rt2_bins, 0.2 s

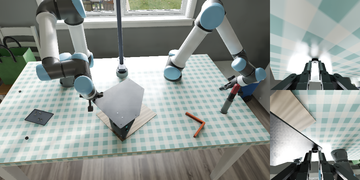R 429 -179 929, -57 -2 -82, 0 -100 3, 17. L 264 753 787, -50 -29 -81, 50 -87 0, 17. Camera 1165 -8 1638, -74 7 -67, 9 100 1

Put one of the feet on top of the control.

0 128 128 127 128 128 128 225 128 128 128 128 128 128 227
